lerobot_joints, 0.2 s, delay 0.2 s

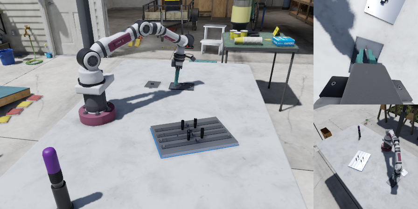R joints -50 67 52 -18 79 -167, 326 411 791, -12 -2 -99, -20 98 0, 14. Camera 501 -946 1355, -19 87 -46, 98 20 -3
{"j1.pos": -49.5, "j2.pos": 66.9, "j3.pos": 51.7, "j4.pos": -17.9, "j5.pos": 79.3, "j6.pos": -166.5, "grip.pos": 17}

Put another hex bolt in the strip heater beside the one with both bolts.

{"j1.pos": -49.6, "j2.pos": 68.2, "j3.pos": 51.3, "j4.pos": -17.5, "j5.pos": 78.1, "j6.pos": -166.2, "grip.pos": 12}
